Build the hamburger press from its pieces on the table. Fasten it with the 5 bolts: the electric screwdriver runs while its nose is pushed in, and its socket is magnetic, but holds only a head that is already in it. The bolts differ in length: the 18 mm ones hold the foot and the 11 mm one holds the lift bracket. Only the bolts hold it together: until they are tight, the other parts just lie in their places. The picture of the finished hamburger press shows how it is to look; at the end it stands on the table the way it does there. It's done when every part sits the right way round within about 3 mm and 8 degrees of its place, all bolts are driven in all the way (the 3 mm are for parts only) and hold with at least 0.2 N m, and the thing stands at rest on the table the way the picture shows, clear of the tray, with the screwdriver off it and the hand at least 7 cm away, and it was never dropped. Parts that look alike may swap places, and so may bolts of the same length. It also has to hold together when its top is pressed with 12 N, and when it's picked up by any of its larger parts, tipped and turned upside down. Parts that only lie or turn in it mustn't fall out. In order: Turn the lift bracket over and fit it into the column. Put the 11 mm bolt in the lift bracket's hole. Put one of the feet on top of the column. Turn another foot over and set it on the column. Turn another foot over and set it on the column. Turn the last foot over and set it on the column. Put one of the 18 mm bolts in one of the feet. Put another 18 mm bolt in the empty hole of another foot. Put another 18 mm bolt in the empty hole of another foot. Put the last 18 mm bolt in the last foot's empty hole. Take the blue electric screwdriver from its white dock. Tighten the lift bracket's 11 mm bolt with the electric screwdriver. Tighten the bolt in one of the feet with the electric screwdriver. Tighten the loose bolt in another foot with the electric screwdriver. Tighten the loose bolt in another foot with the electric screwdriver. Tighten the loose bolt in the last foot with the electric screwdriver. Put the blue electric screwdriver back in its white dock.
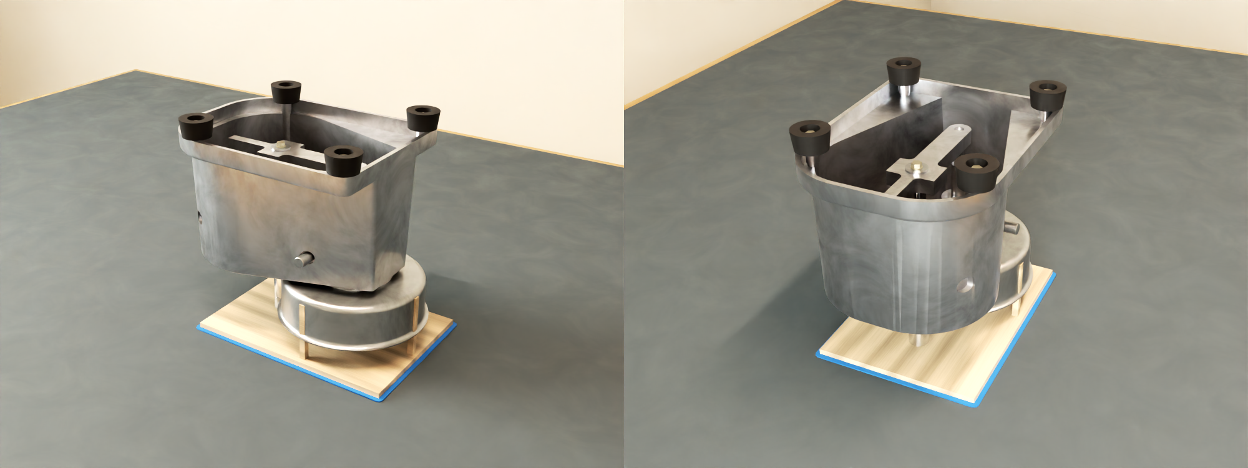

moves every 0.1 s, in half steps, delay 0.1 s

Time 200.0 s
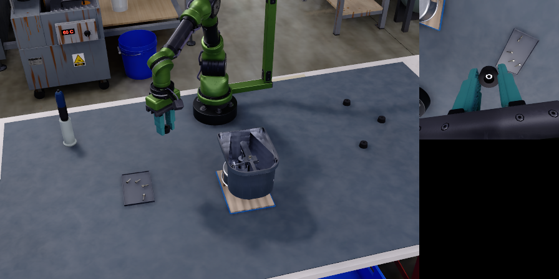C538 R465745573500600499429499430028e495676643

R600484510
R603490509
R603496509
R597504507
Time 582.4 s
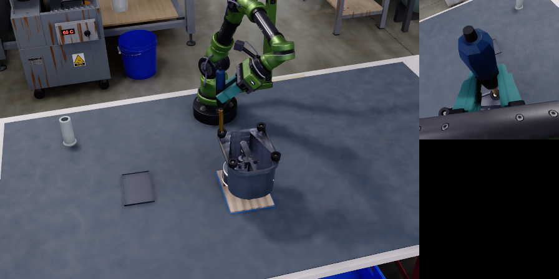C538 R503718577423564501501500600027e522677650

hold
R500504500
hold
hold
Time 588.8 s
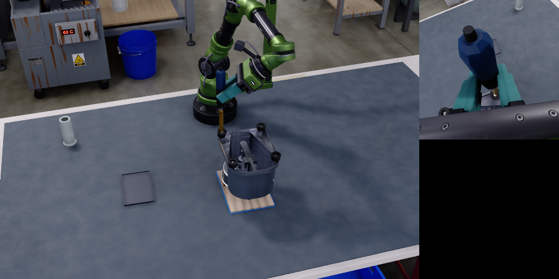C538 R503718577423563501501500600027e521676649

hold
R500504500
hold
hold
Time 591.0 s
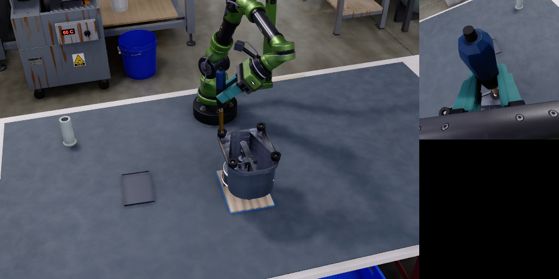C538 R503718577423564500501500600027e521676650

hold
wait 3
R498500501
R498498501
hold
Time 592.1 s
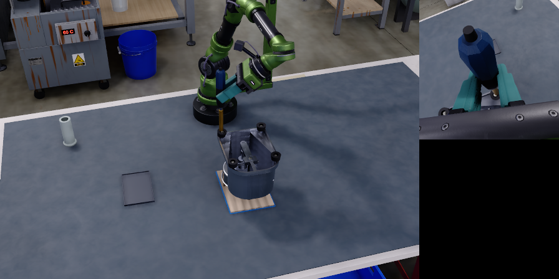C538 R503718577423564501501500600027e521676650

hold
hold
hold
hold
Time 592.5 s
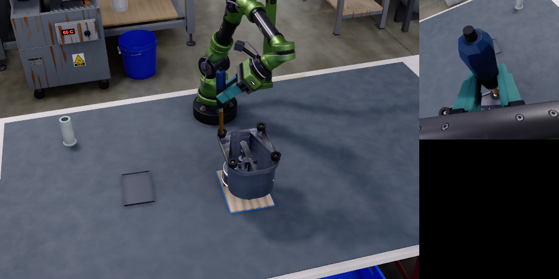C538 R503718577423564501501500600027e521676650

hold
hold
hold
hold
hold
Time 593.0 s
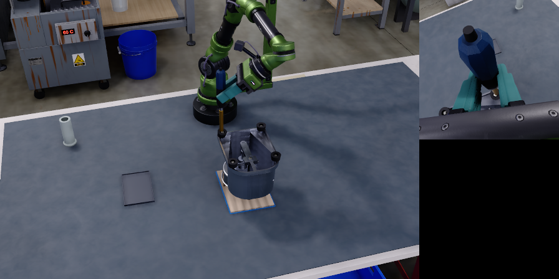C538 R503718577423564501501500600027e521676650

R498500501
hold
R498500500
R500500500
hold
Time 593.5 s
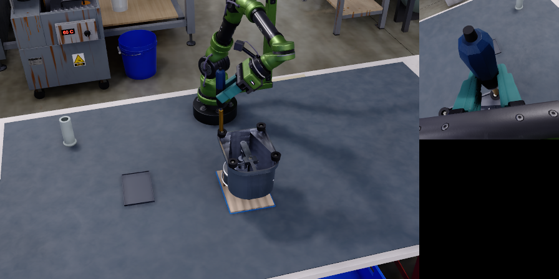C538 R503718577423564501501500600027e521676650

R500502500
R500504500
hold
hold
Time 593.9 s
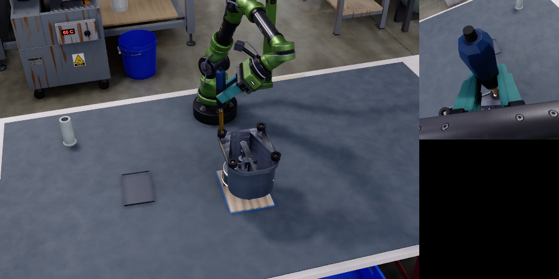C538 R503718577423564501501500600027e521676650

hold
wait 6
R498500501
R498498501
hold
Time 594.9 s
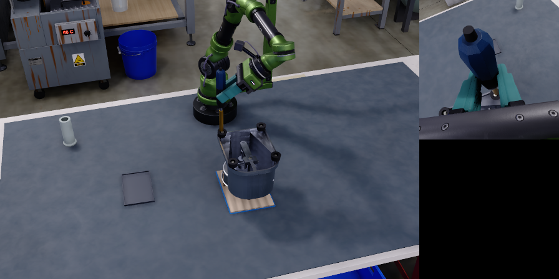C538 R503718577423564501501500600027e521676650

R500500500
hold
R500502500
R500504500
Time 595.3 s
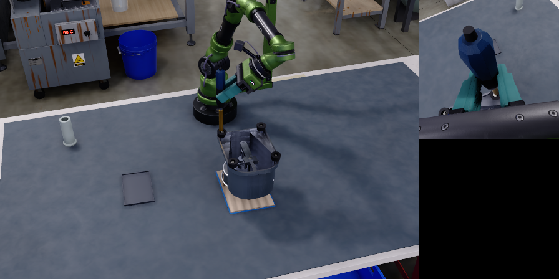C538 R503718577423563501501500600027e521676650

hold
hold
hold
hold
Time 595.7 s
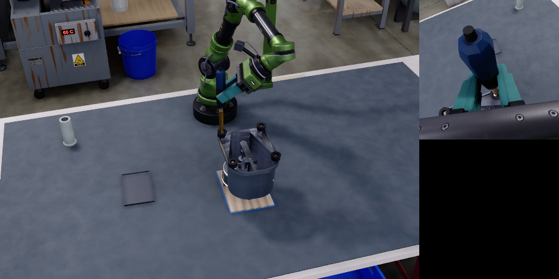C538 R503718577423564501501500600027e521676650

hold
hold
hold
hold
hold
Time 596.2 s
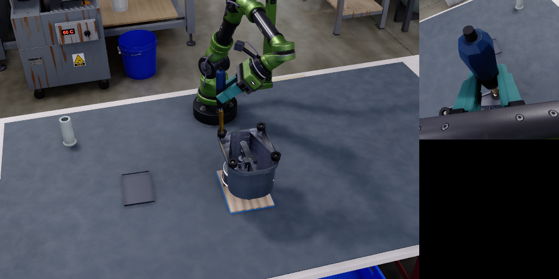C538 R503718577423564500501500600027e521676650

R500500502
R500498502
hold
R498500500
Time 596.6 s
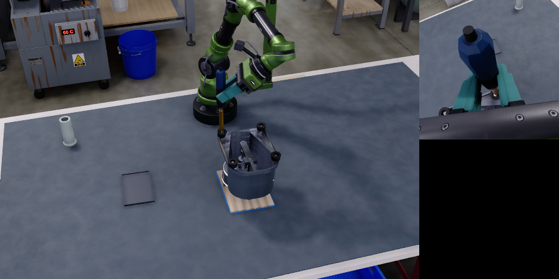C538 R503718577423563501501500600027e521676650

R498502500
hold
R500504500
hold
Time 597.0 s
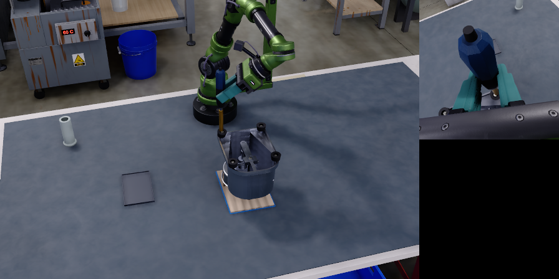C538 R503718577423564501501500600027e521676650

hold
hold
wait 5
R500502502
R500498502
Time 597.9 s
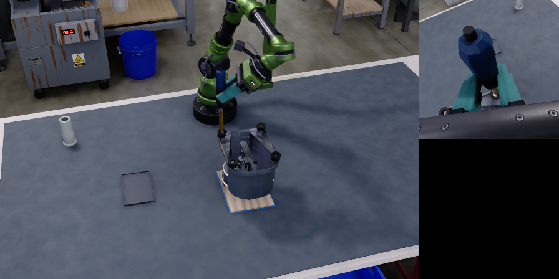C538 R503718577423564501501500600027e521676650

hold
hold
hold
R500502500
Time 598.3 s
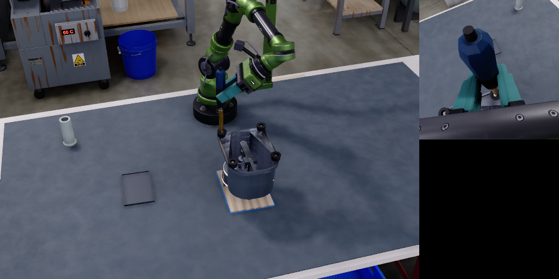C538 R503718577423563501501500600027e521676650

R500504500
hold
hold
hold
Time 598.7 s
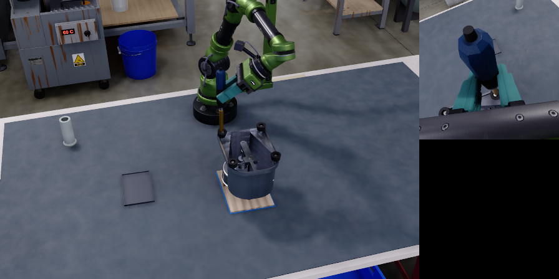C538 R503718577423564500501500600027e521676650

hold
hold
hold
hold
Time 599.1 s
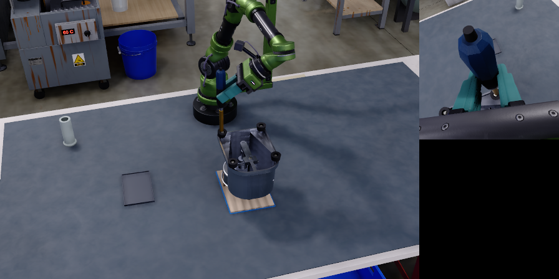C538 R503718577423564500501500600027e521676650

hold
hold
R498500501
hold
R498500500
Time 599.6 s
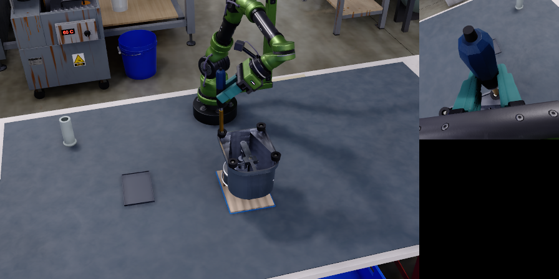C538 R503718577423564501501500600027e521676650

R500500500
hold
R500502500
R500504500
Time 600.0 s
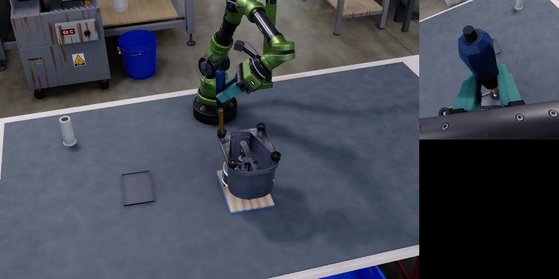C538 R503718577423564501501500600027e521676650

hold
hold
hold
hold
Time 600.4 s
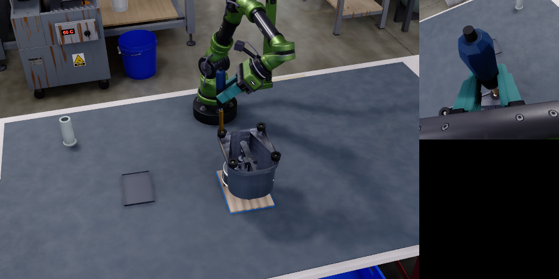C538 R503718577423564501501500600027e521676650

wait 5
R498500501
R498498501
hold
R500500500
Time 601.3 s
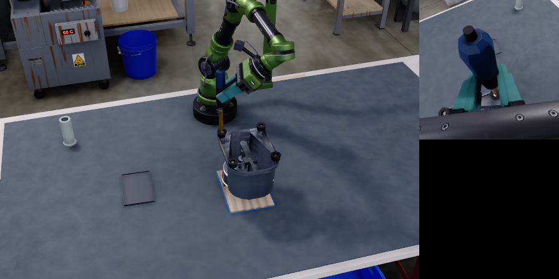C538 R503718577423564501501500600027e521676650

hold
R500502500
R500504500
hold
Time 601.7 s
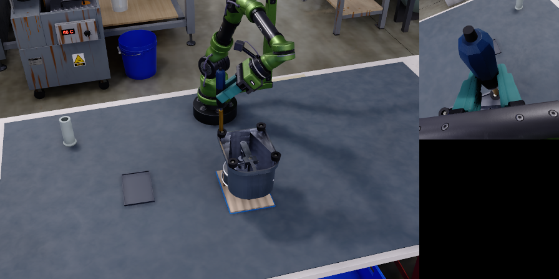C538 R503718577423564501501500600027e521676650

hold
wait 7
R500500500
R500498500
hold
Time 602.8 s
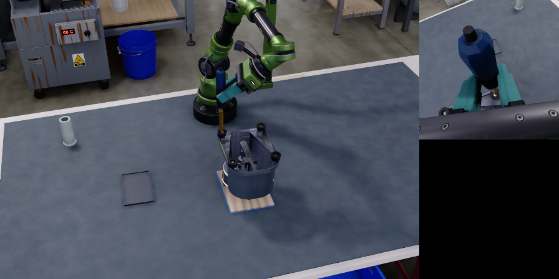C538 R503718577423563501501500600027e521676650

hold
R500502500
hold
R498504501
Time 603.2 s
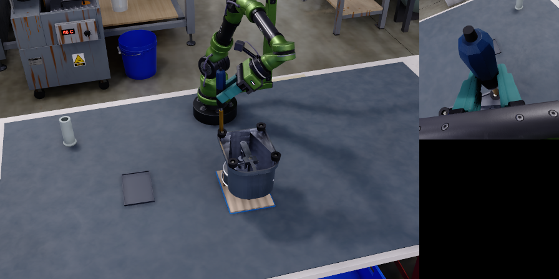C538 R503718577423564501501500600027e521676649

hold
hold
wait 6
R500502500
R500498500
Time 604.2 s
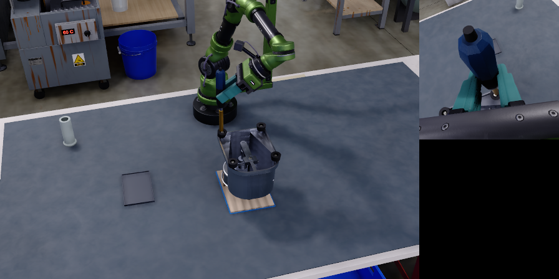C538 R503718577423564500501500600027e521676650

hold
hold
hold
R500502500
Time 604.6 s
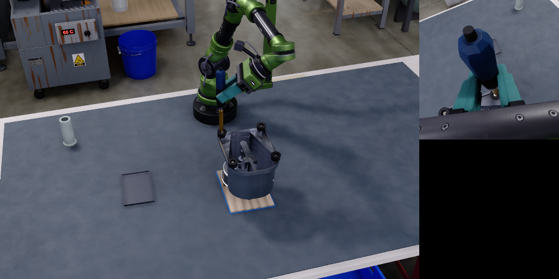C538 R503718577423563501501500600027e521676649

hold
R500504502
hold
hold
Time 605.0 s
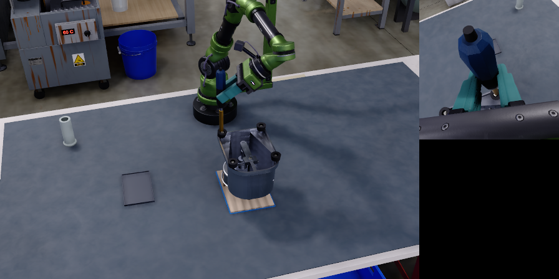C538 R503718577423564500501501600027e521676650

hold
hold
hold
hold
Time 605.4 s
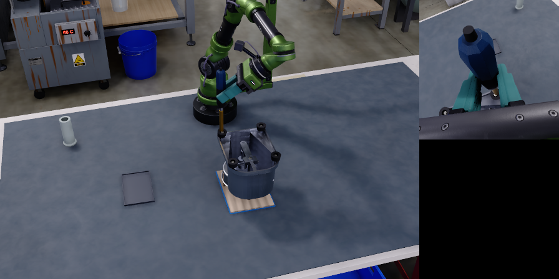C538 R503718577423564500501501600027e521676650

hold
hold
hold
hold
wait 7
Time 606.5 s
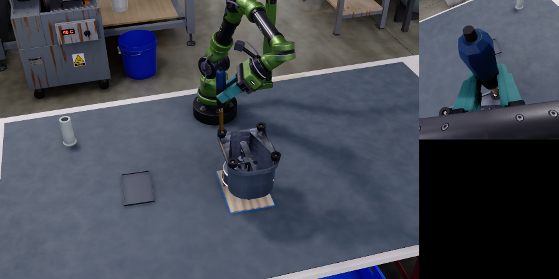C538 R503718577423564500501501600027e521676650

hold
hold
hold
hold
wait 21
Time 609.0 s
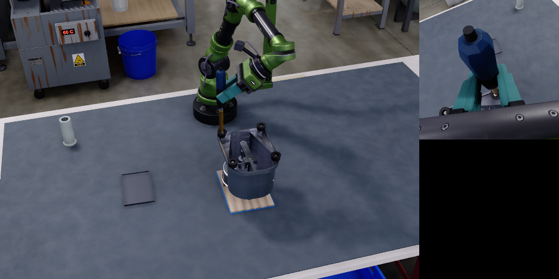C538 R503718577423564500501501600027e521676650

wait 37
R498502500
R498500500
R498498500
R498496500500500502500
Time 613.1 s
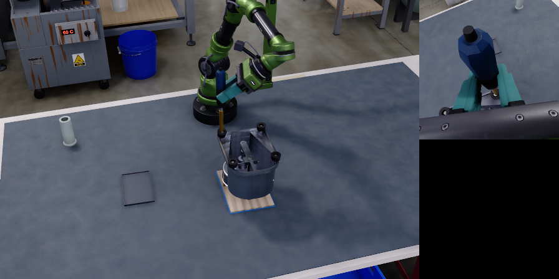C538 R503718577423564501501500600027e521676649

R500496500
R502494500
hold
R500492500
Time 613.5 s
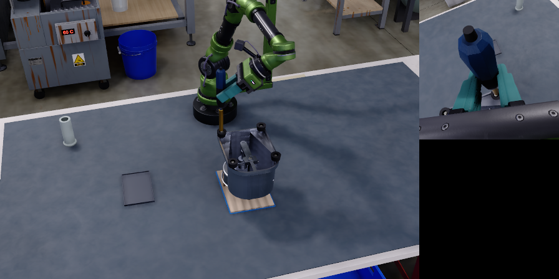C538 R503717577422563501501500600027e521676650

R499488504
R500486510
R501488515
R501492513502500500500
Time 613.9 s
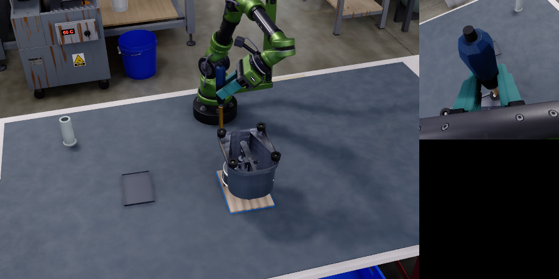C538 R503715578422563500501500600027e521676651

R501496506
hold
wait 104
R503500495
R508500483
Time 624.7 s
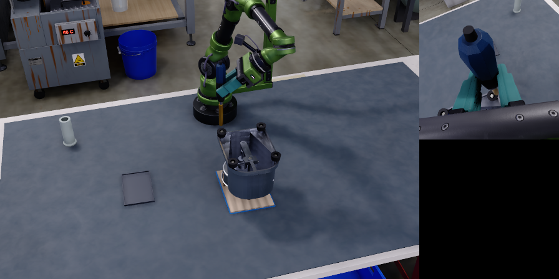C538 R503714580422563501501500600027e520675652

R512502474
R515504471
R514508475
R511512480
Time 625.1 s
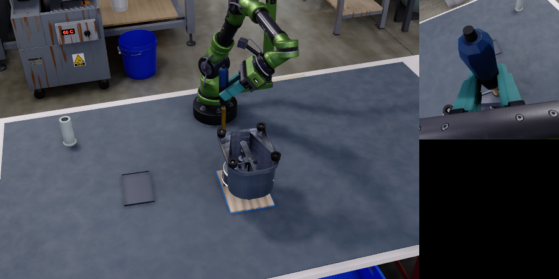C538 R506715575422563501501499600027e524678647

R509514488
R505516495
R500512500
R500508502
